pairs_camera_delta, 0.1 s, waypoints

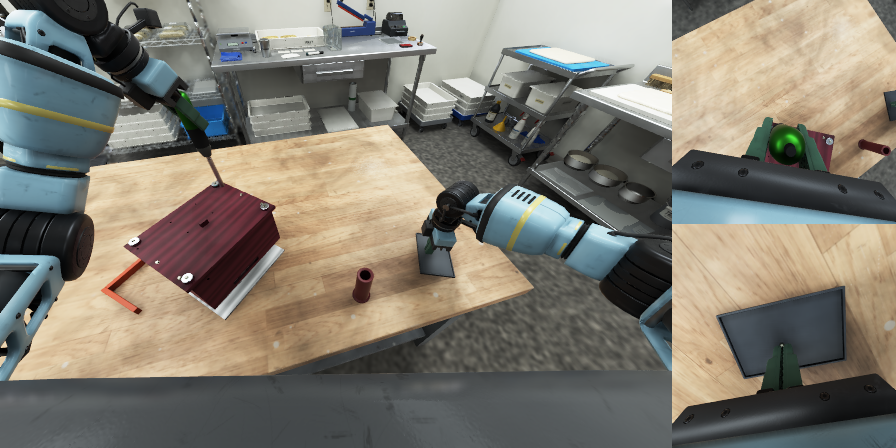R 284 77 684, 0 65 76, -13 75 -64, 2. L -295 -215 465, 20 28 94, 87 38 -30, 32. Base. Camera 1347, 0 -64 -76

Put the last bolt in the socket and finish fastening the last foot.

R: position x=+0 y=+1 z=+1 rotation rx=+0.5 ry=-0.2 rz=-0.2 grip=-2 | L: position x=+0 y=+2 z=+4 rotation rx=-0.4 ry=+0.0 rz=+0.0 grip=-32 | base forward=+0 left=-1 turn_left=+0.0
